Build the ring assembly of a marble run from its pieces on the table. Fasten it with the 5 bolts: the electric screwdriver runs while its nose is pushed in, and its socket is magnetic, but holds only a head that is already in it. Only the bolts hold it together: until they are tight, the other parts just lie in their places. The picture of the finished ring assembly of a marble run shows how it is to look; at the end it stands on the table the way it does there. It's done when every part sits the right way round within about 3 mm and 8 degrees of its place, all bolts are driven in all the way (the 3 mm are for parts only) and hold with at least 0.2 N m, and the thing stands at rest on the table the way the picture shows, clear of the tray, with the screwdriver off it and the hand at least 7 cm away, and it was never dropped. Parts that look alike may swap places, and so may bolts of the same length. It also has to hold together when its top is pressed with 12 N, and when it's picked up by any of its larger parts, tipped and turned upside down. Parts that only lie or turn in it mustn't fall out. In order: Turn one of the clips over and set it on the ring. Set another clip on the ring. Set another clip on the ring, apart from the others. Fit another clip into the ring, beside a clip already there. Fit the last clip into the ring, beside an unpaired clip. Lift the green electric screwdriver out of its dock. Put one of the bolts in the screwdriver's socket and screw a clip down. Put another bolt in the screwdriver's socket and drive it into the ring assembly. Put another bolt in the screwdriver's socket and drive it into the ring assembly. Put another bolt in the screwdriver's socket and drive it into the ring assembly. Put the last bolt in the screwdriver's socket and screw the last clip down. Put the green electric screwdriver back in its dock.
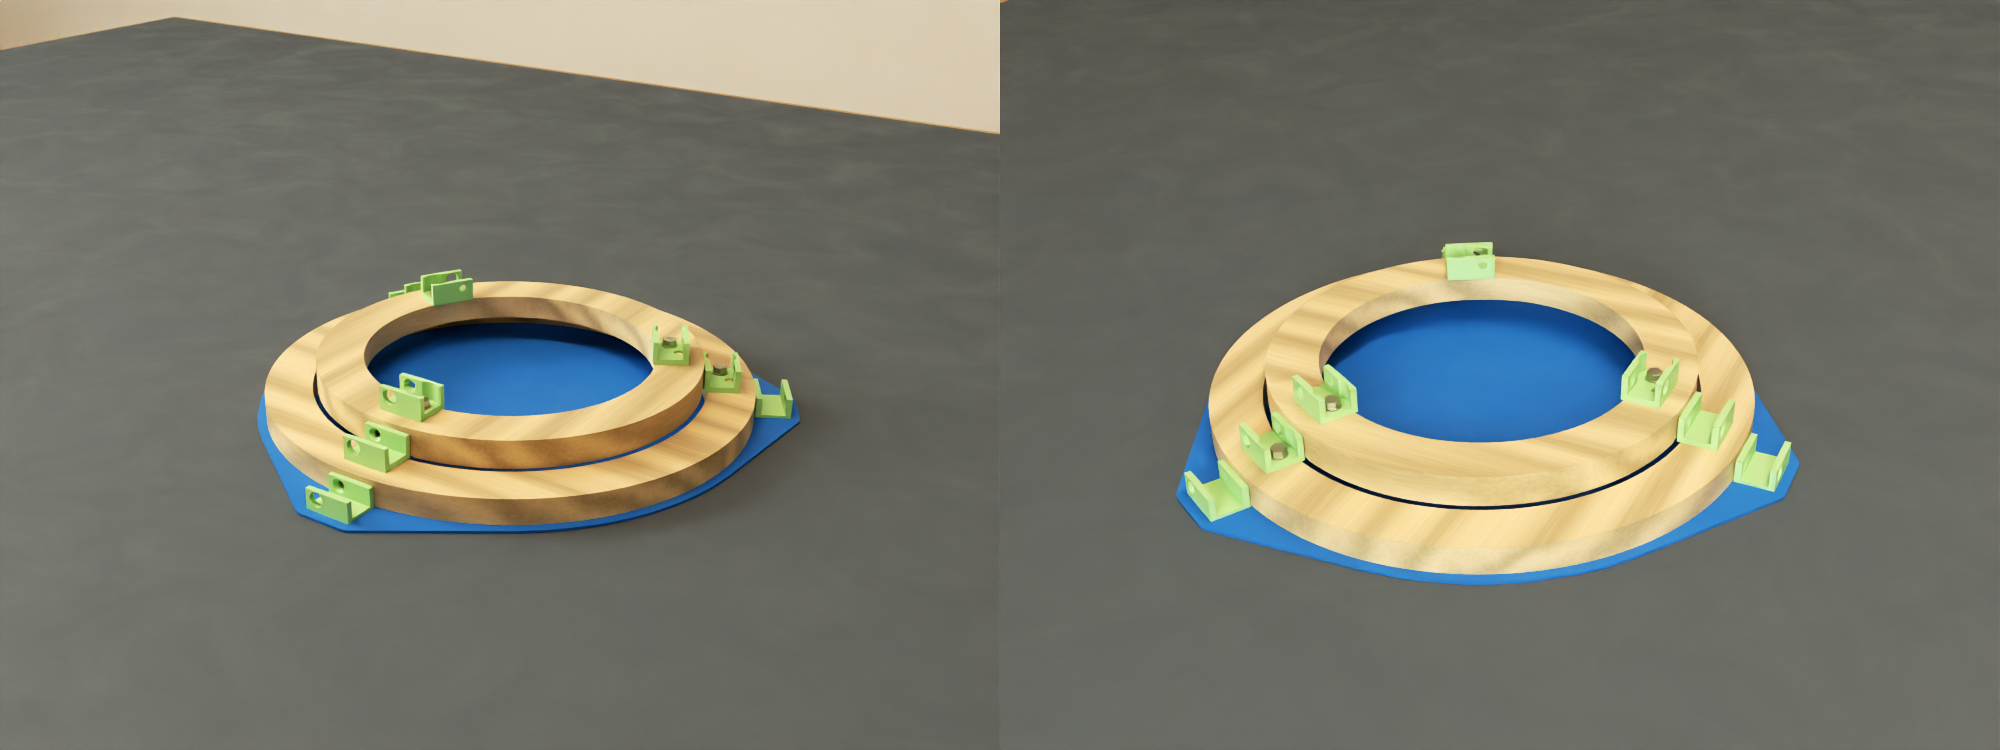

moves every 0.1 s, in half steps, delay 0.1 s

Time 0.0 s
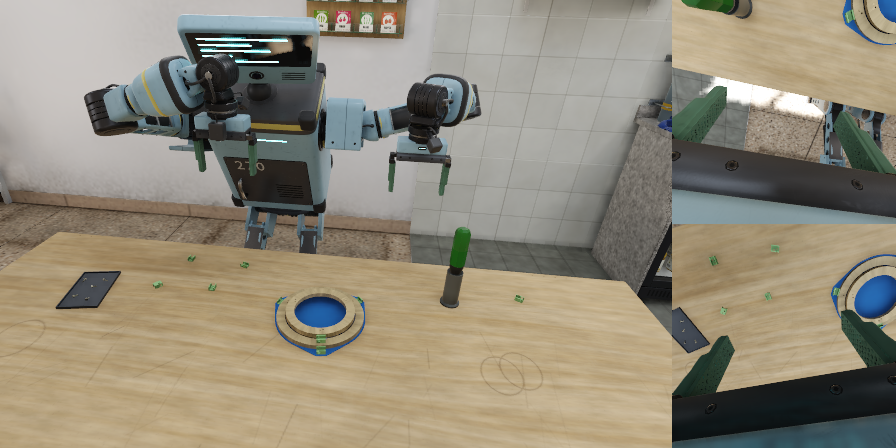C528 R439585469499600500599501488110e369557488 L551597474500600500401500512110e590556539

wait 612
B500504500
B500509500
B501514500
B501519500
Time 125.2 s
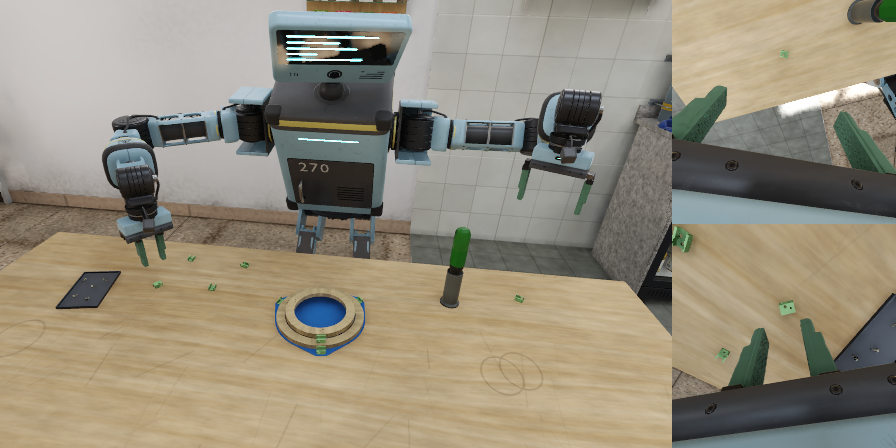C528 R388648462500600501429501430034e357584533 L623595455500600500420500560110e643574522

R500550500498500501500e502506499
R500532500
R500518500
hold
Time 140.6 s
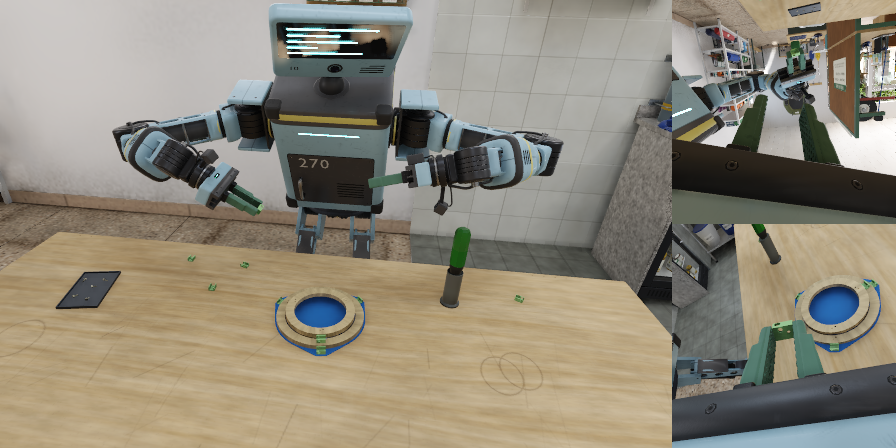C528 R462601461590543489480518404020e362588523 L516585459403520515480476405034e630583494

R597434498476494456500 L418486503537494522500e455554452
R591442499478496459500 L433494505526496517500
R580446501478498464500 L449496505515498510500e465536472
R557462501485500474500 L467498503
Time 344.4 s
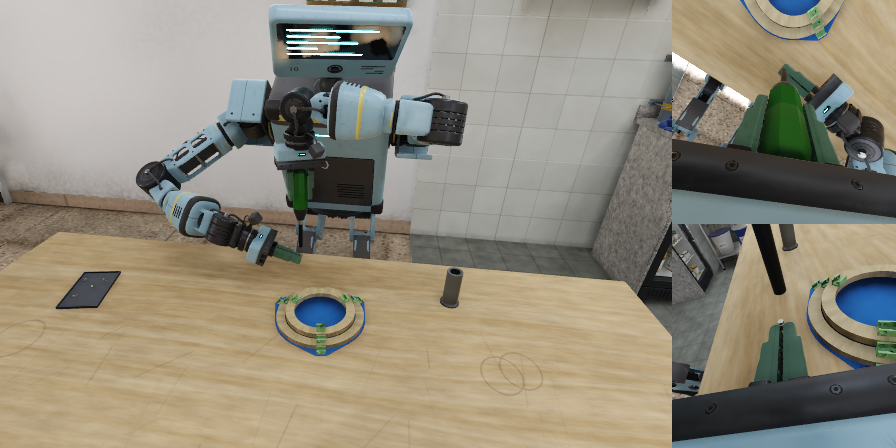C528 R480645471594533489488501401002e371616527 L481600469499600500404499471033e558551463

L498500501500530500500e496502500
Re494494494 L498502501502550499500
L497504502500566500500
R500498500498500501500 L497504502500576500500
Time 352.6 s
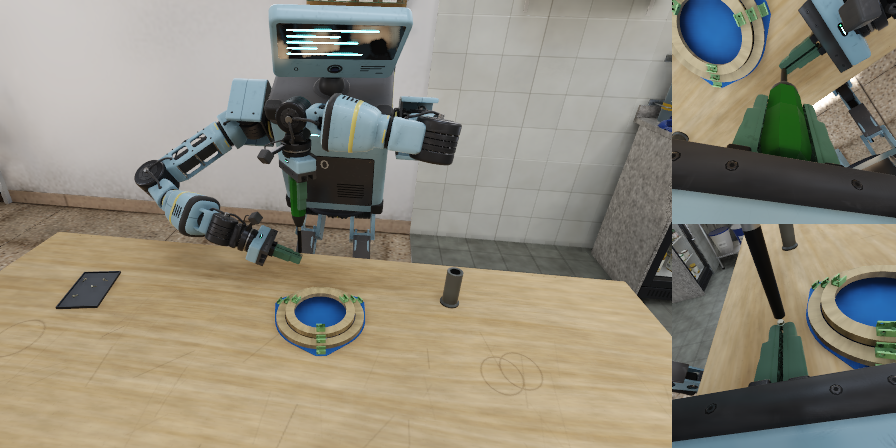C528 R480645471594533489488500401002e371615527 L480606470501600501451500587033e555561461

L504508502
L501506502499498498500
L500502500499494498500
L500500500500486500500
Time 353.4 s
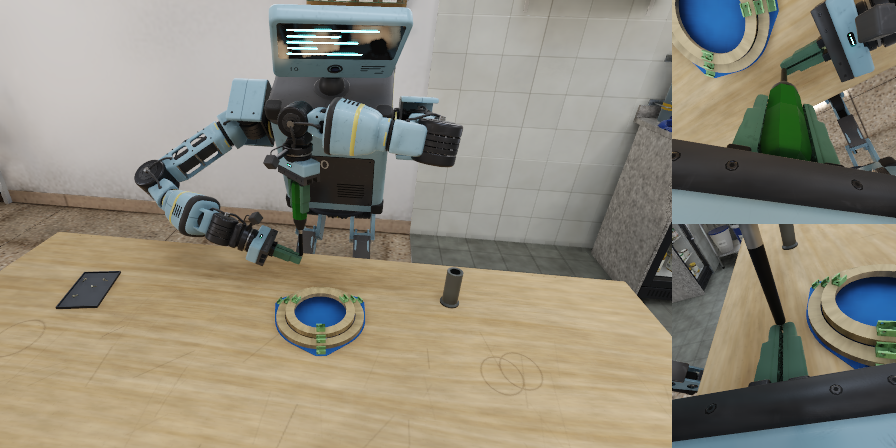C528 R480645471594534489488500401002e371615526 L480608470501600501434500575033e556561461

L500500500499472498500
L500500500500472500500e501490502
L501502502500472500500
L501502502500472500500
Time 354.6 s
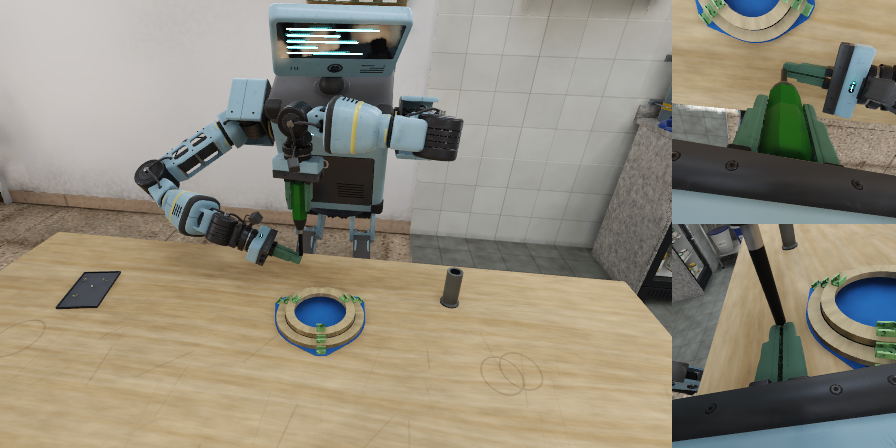C528 R480645471594533489488500401001e371614527 L480608470501600500402501519033e556558462

L500502500500474500500e501494502
L500502500500472500500
L500494500498472501500
L501500502500472500500
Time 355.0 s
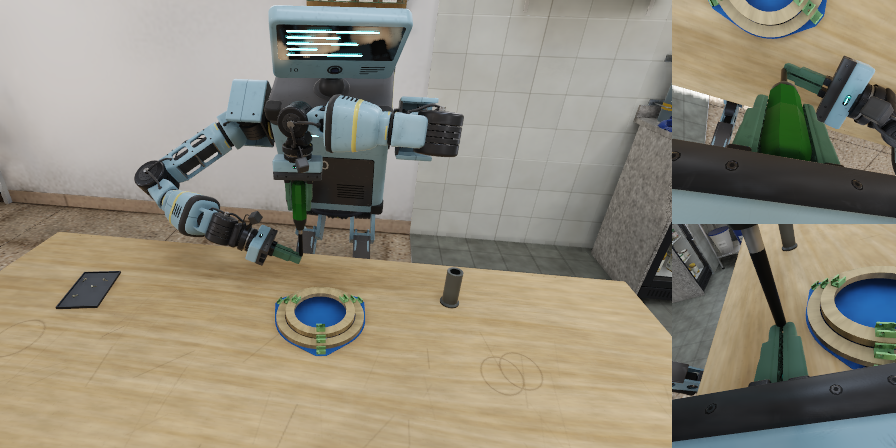C528 R480645471594533489488500401002e371615527 L480608471501600500400501498033e556557462

L500498500500472500500
L500498500500472500500
L498498501500472500500
L500500500500480500500
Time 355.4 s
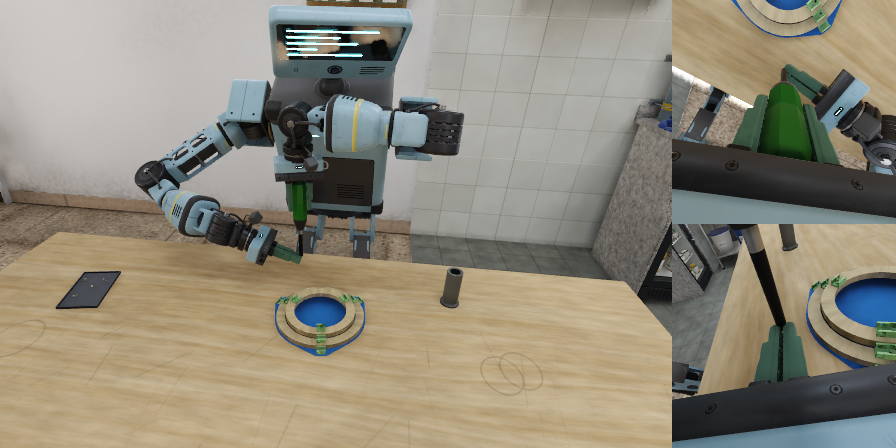C528 R480645471594533489488500401002e371615527 L480608471501600500403501477033e556556462

L500500500500488500500
L500500500500494500500
hold
hold
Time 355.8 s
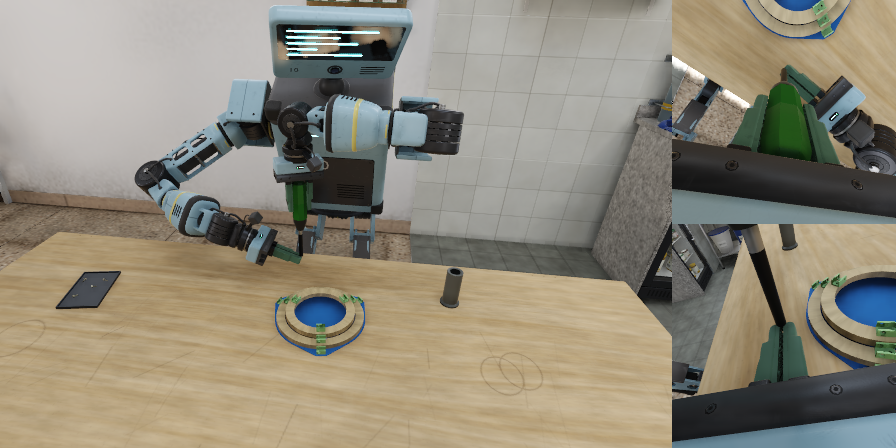C528 R480645471594533489488500401002e371615527 L480609471501600500404501471033e556556462

hold
hold
hold
hold
hold
hold
hold
hold
hold
hold
hold
hold
hold
hold
hold
hold
hold
hold
L500500500
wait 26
R500500500500500500514
R500500500500500500508
L500496500
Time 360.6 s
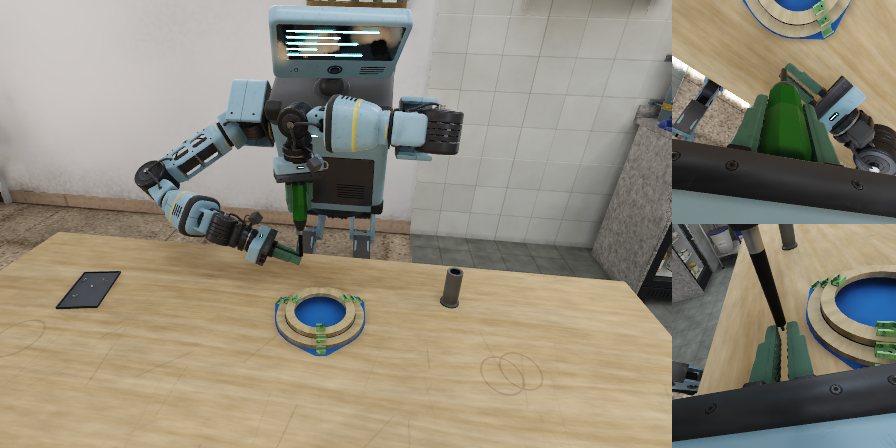C528 R480645471594533489488500401016e371615527 L480609471501600500404501471033e556556462

hold
hold
hold
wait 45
L500492500
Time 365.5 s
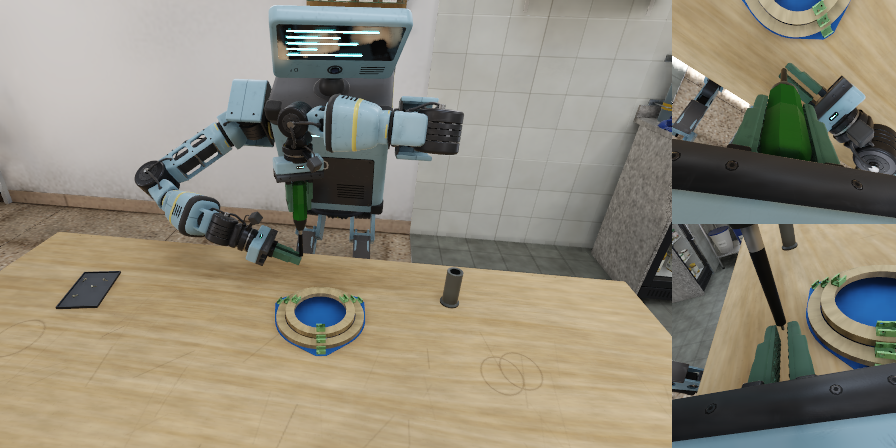C528 R480645471594533489488500401010e371615527 L480608470501600500404501471033e556556462

L502484499
L509472492
R502500499 L523472479
R511500491501500502500 L546490456e551498500
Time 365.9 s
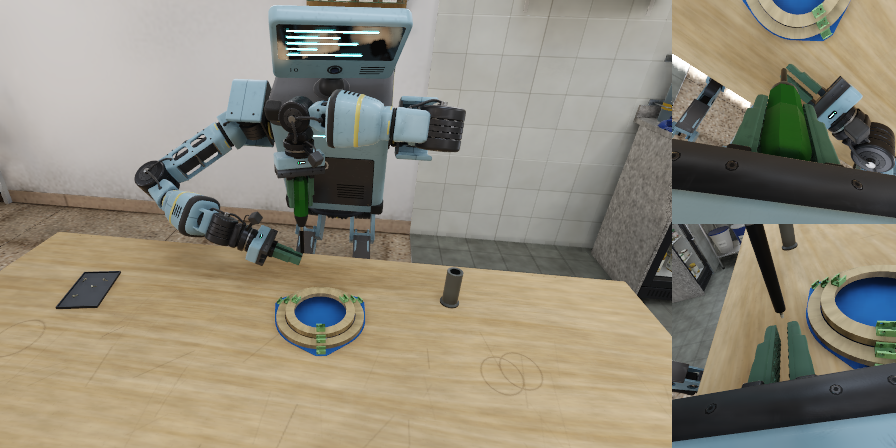C528 R480645471594533489488500401010e371615526 L483604468501600500404501471033e559554462

R521502480502500508500 L567510437501500502500
R538502463502500515500 L575518430
R551502449501500521500 L573518431
R557508443502500522500 L569522436
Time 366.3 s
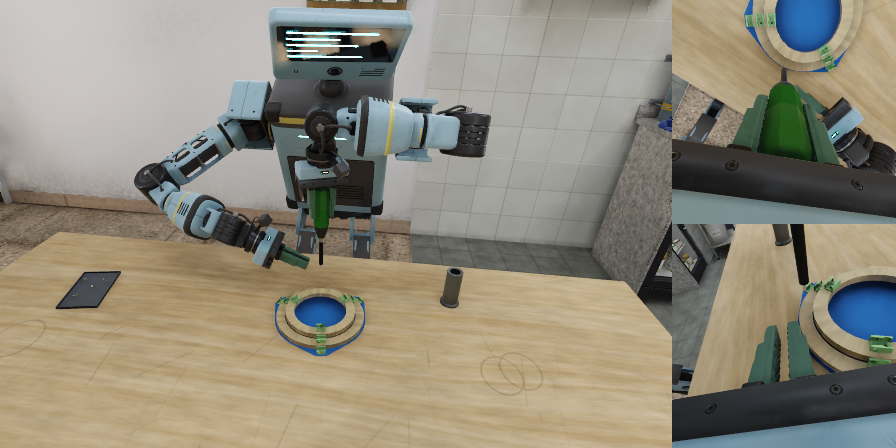C528 R488646463590543490488500401010e377613514 L498608454500600501404500471033e574558462

R553514445503502521500 L559524443498500501500e552516506
R542520456503502517500 L542528461
R526524470500500512500 L527530475
R512524488 L512528488
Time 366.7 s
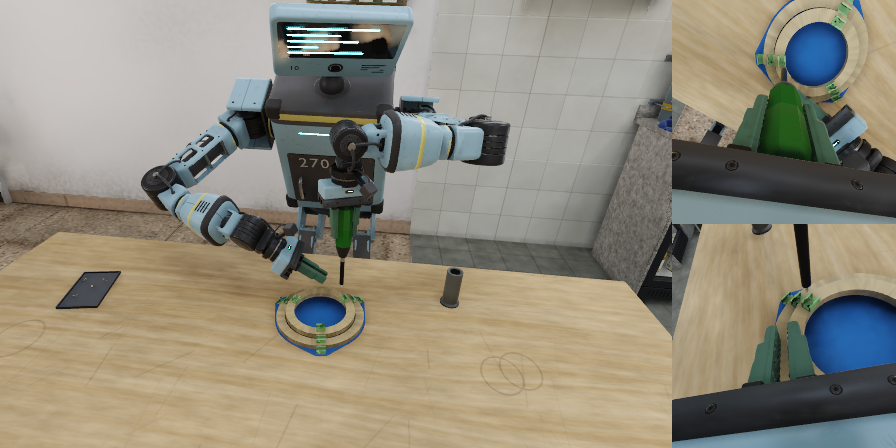C528 R498650453584554490488501401010e388611501 L508614444500600500404500471033e583563463

R502512496 L501512497
hold
R498502501
hold
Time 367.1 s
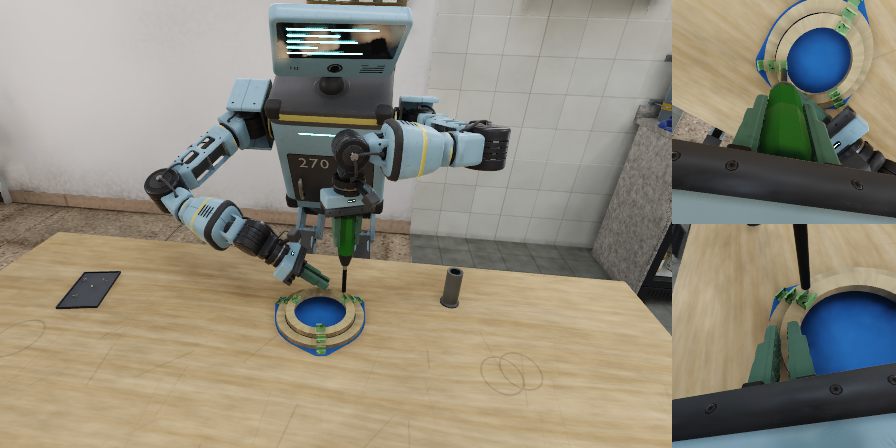C528 R498652453583554490488500401010e388612501 L508616444500600500404500471033e583564463

R500500500
hold
hold
L500498500
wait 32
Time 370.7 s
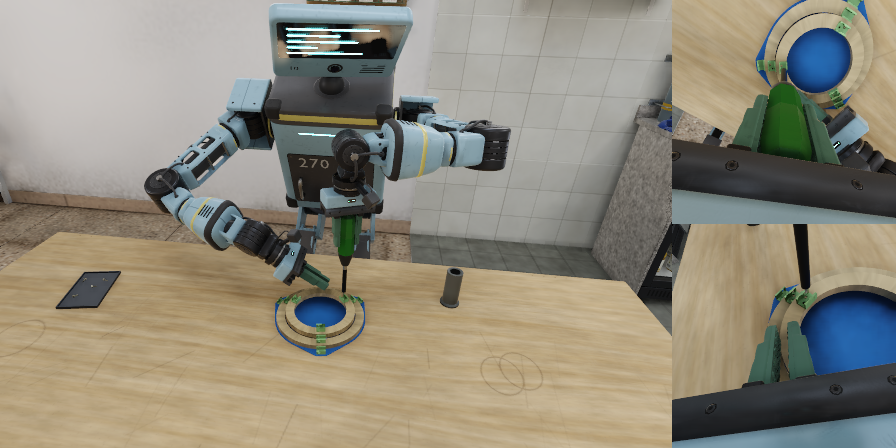C528 R498652453583554490488500401010e388612501 L508616444500600500404500471033e583564463

hold
hold
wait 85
R500502500 L499500503
R500504500 L499504505
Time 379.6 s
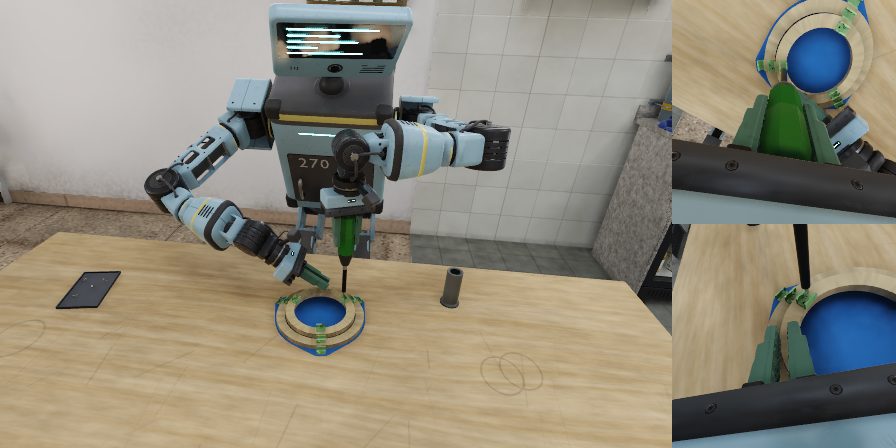C528 R498652453583554490488500401010e389612501 L508616444500600500404500471033e583564463

R500506500 L499508505
R499508498 L499512505
R501510497 L499512503
L500508500
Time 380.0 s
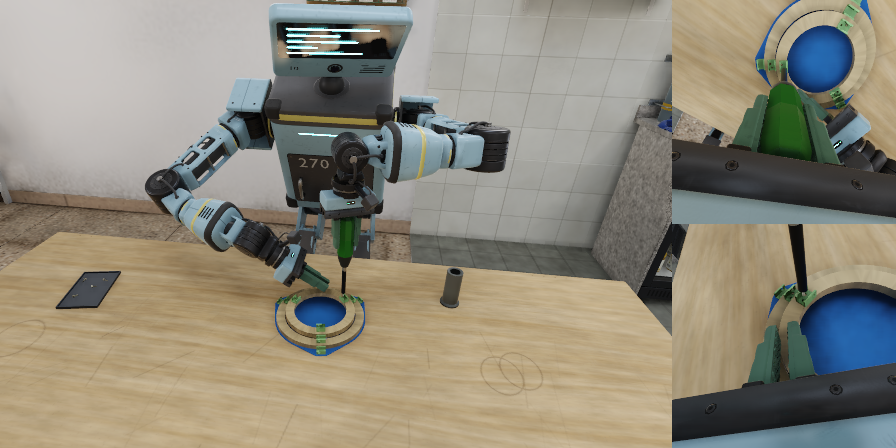C528 R498654453583554490488500401010e389613501 L508619445500600500404500471033e583565463

R500504500 L500504500
R498504501 L500502500
R500504500 L499500498
L498498497
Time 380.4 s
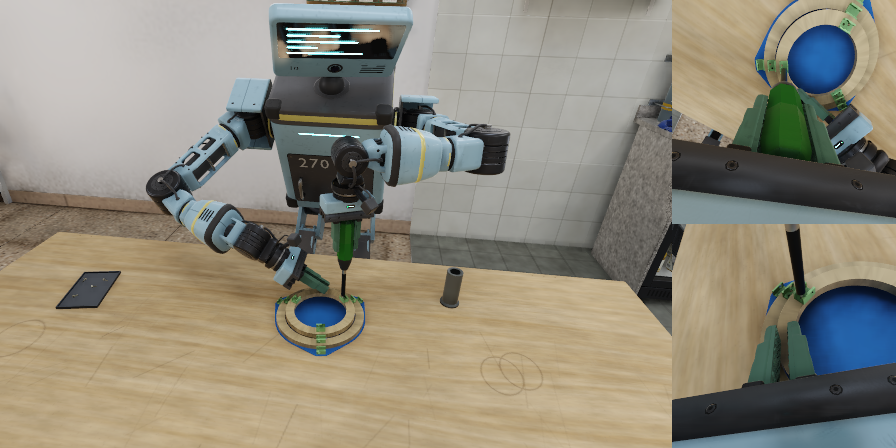C528 R498654452583554490488500401010e389613501 L508620445500600500404500471033e583566463

L501498497
R499504503 L504498502
L504498507
L501498506
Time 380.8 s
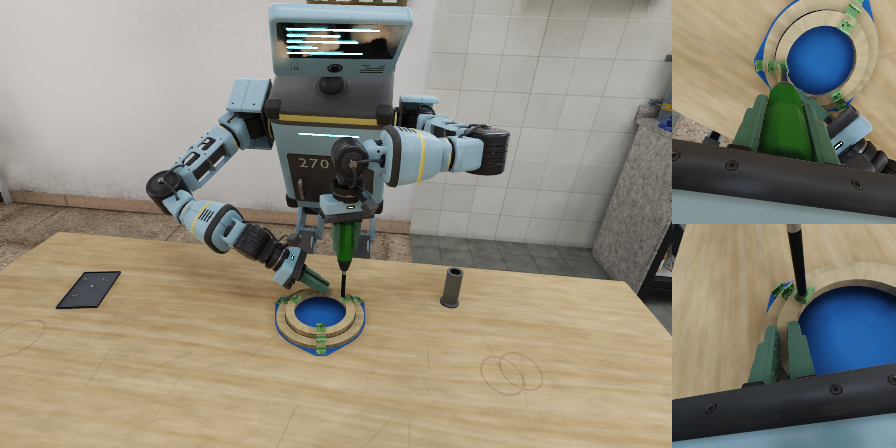C528 R498654452584554490488500401010e389613502 L508620445499600500404499471033e584566463

L497498502
L495498499
L495498496
L499498494501500502500
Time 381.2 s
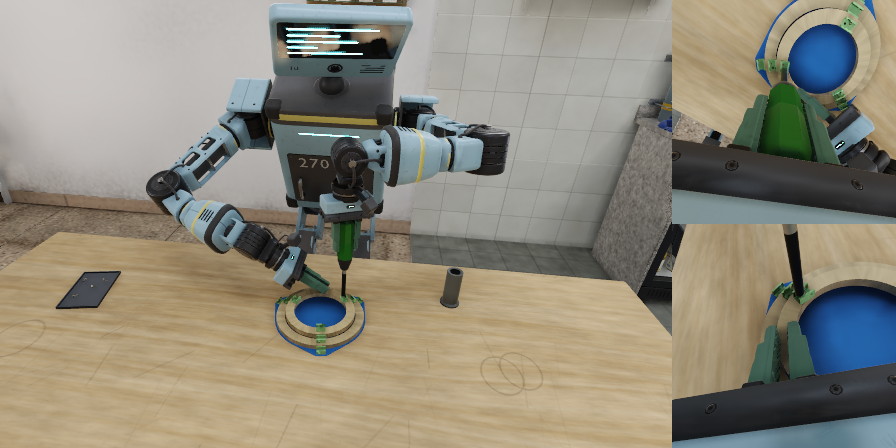C528 R498654453584554490488500401010e389613502 L508620445500600500404500471033e583566463

hold
L503500501
L502502503
L501502502
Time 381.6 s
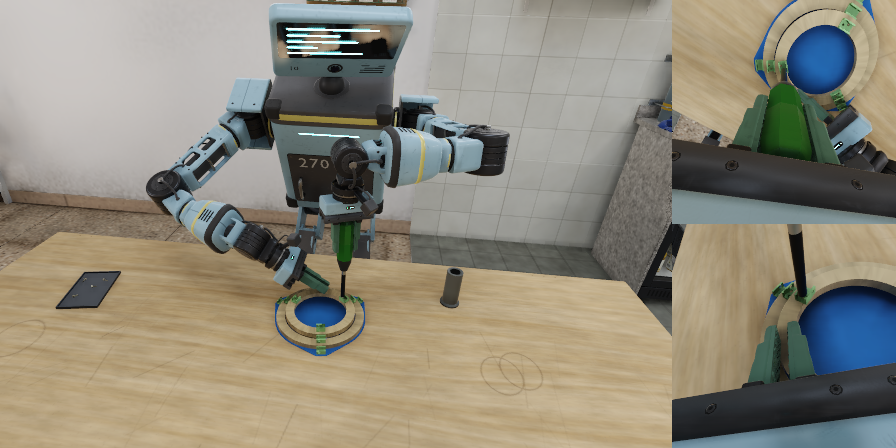C528 R498654453584554490488500401010e389613502 L508621445499600500404500471033e583567463

L501502502
L502500503
L501498502
L499500498
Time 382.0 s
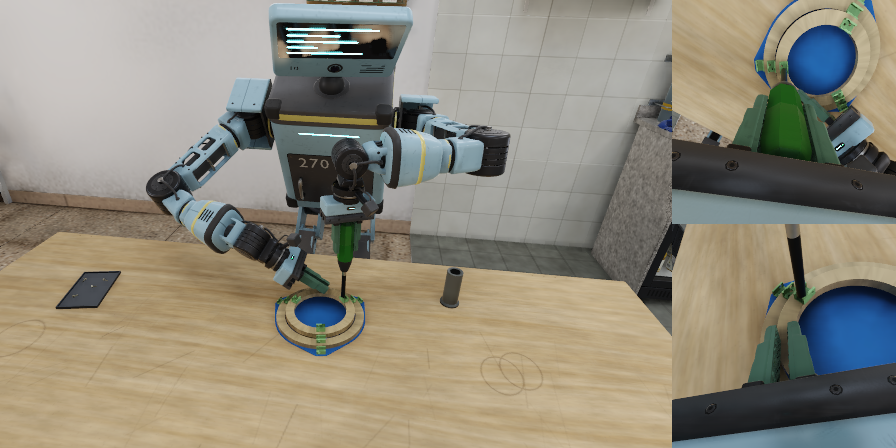C528 R498654453584554490488500401010e389613502 L508621445499600500404499471033e584567463

hold
L496500498
L497500499
L499500503
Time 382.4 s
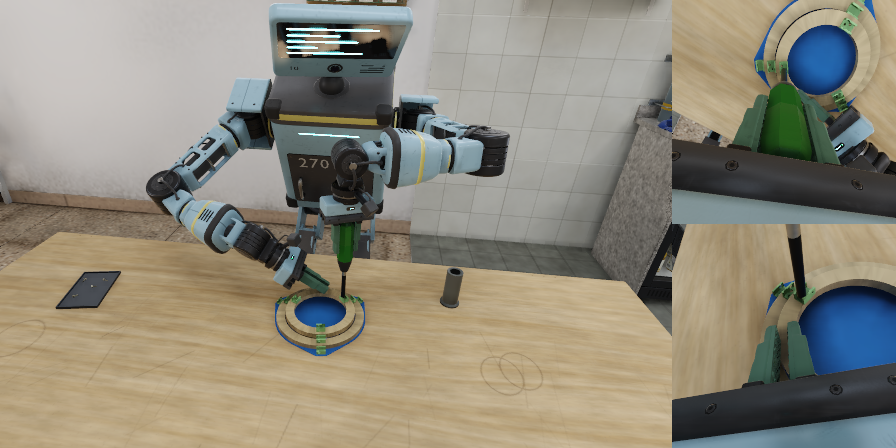C528 R498654453584554490488500401010e389613502 L508621445500600501404500471033e583567463

L502500503
hold
hold
L501500502
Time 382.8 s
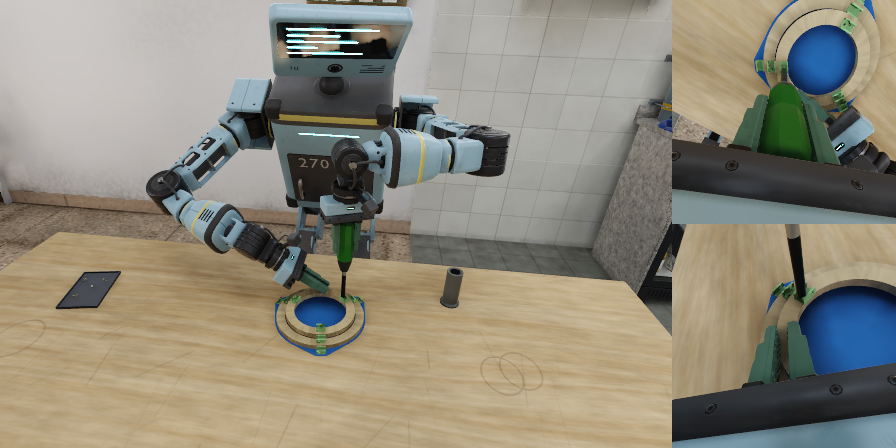C528 R498654453584554490488500401010e389613502 L508621445499600499404499471033e583567463

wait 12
L500502500
L499504498
L499508498
L499512498
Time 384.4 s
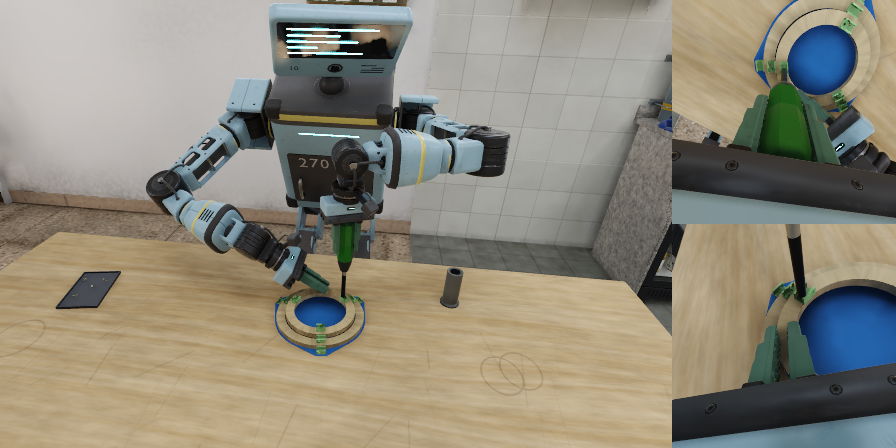C528 R498654453584554490488500401010e389613502 L508622445500600500404500471033e583567463

L500512500
hold
hold
L500508500
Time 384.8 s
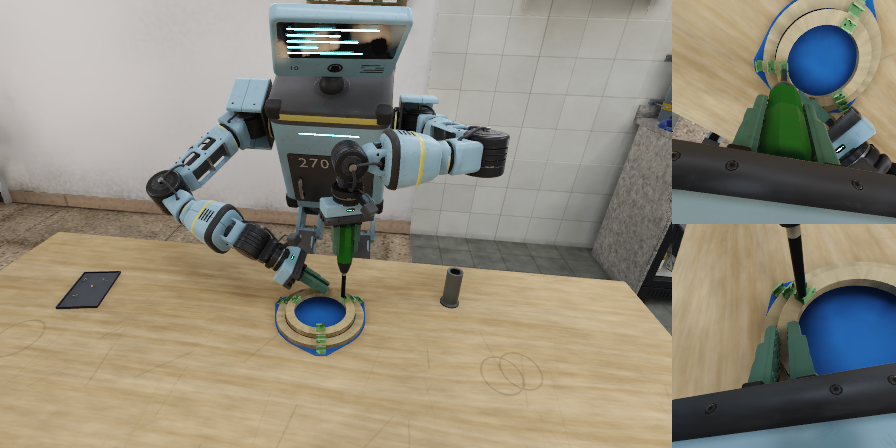C528 R498654453584554490488500401010e389613502 L508622445500600500404500471033e583567463

hold
hold
L500508500
hold
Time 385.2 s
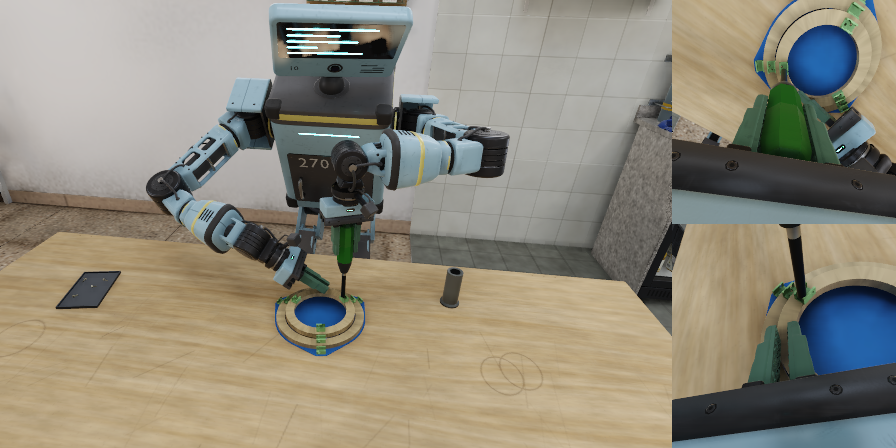C528 R498654453584554490488500401010e389613502 L508622445500600500404500471033e583568463

hold
L500510500
hold
hold
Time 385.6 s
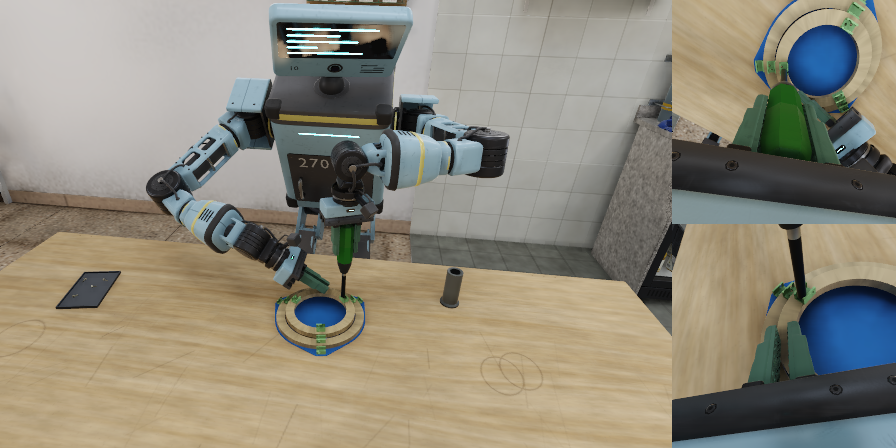C528 R498654453584554490488500401010e389613502 L508623445500600500404500471033e583568463

hold
hold
hold
hold
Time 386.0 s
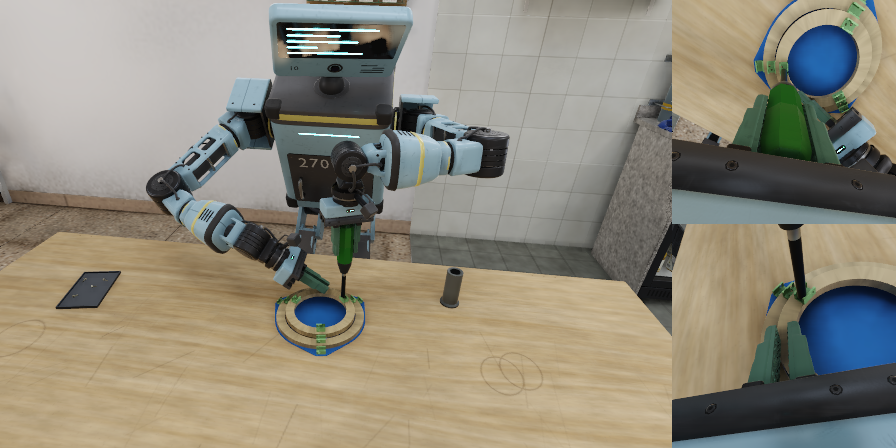C528 R498654453584554490488500401010e389613502 L508623445500600500404500471033e583568463

hold
hold
L500510500
hold
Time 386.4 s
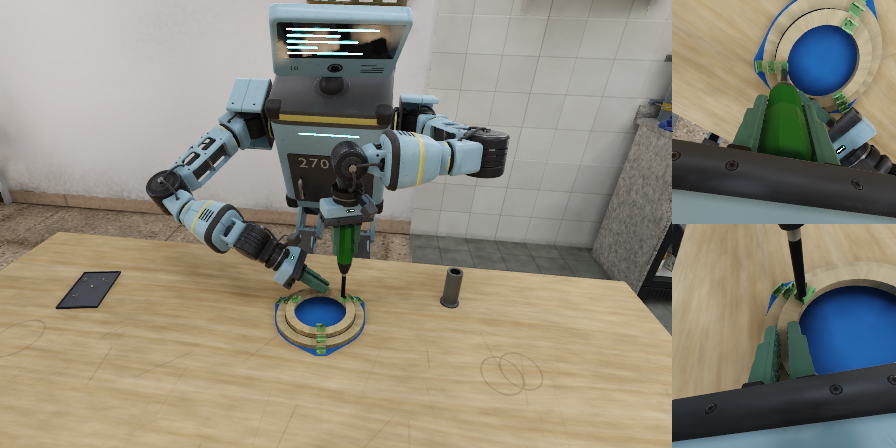C528 R498654453584554490488500401010e389613502 L508623445500600500404500471033e583568463

hold
hold
hold
hold
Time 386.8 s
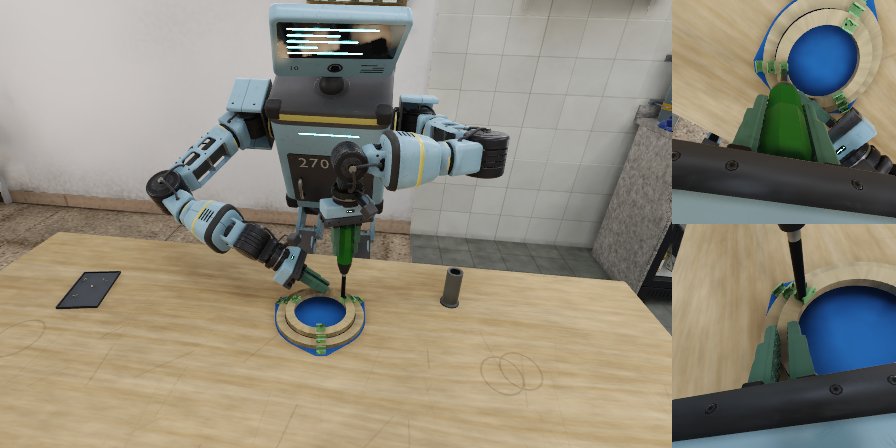C528 R498654453584554490488500401010e389613502 L508623445500600500404500471033e583568463

hold
L500510500
hold
hold
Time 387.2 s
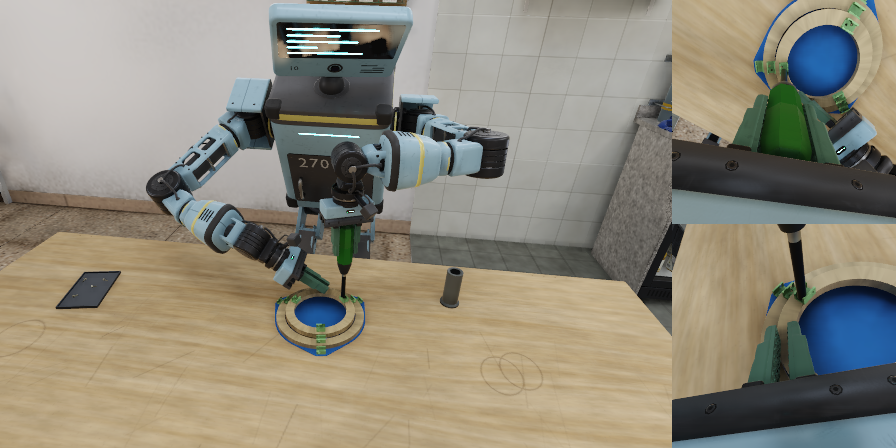C528 R498654453584554490488500401010e389613502 L508623445500600500404500471033e583568463

hold
hold
hold
hold
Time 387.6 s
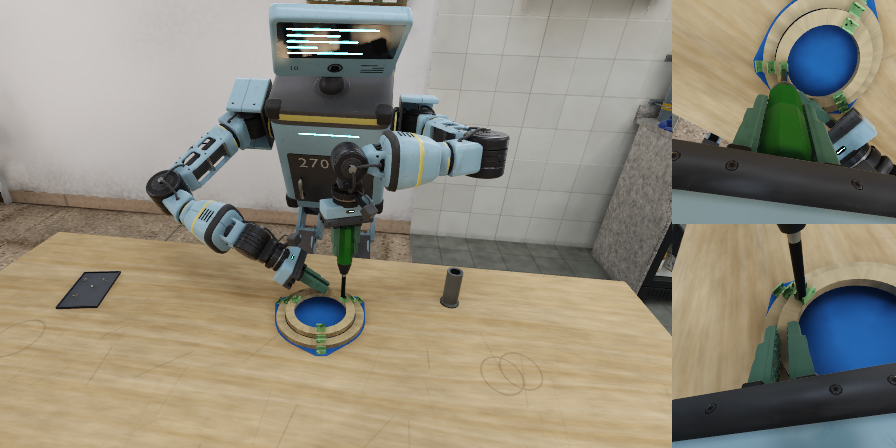C528 R498654453584554490488500401010e389613502 L508623445500600500405500470033e583568463

hold
hold
hold
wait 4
L500506500
